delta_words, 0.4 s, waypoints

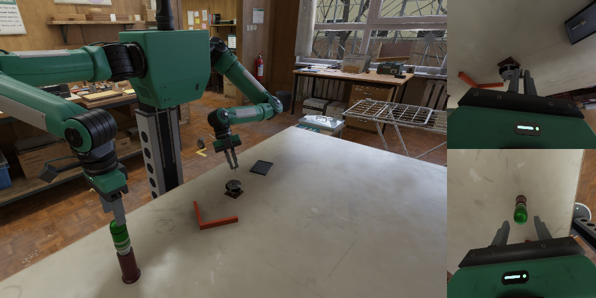R -262 385 448, 0 100 0, -73 0 69, 54. L 34 518 882, 29 85 -44, 95 -22 21, 11. Base. Camera 602, -1 45 89, 100 2 0

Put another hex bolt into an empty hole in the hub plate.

R right 0 L left 19 down 4 near 34 tipnear 10 ccw 10 tipleft 10 close 11
